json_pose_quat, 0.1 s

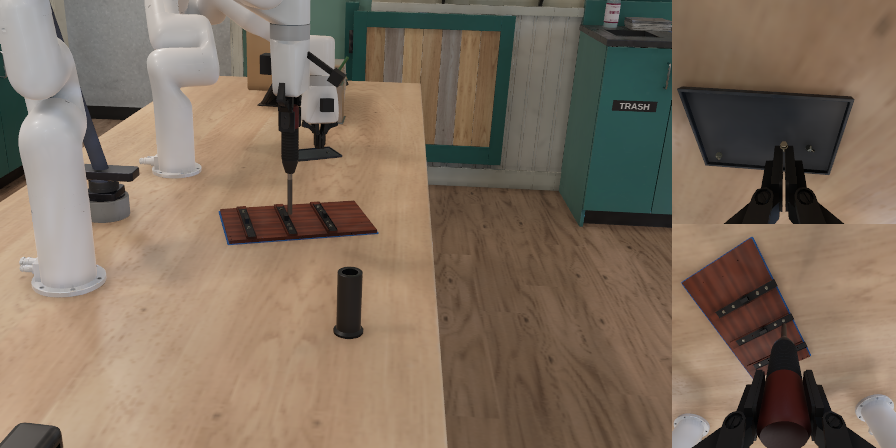R 416 -65 252, 0 0 -100, -14 -99 0, 34. L 409 539 45, 1 -13 -99, 86 51 -6, 2. Camera 629 -1479 593, -8 93 -37, 100 9 2
{"right": {"position": [0.416, -0.065, 0.252], "rotation": [0.000, -0.998, 0.069, 0.001], "gripper": 0.034}, "left": {"position": [0.409, 0.539, 0.045], "rotation": [0.036, 0.492, 0.868, -0.053], "gripper": 0.002}}

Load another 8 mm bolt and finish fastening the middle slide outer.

{"right": {"position": [0.416, -0.065, 0.254], "gripper": 0.000}, "left": {"position": [0.412, 0.505, 0.061], "rotation": [0.010, 0.410, 0.906, -0.109], "gripper": 0.000}}
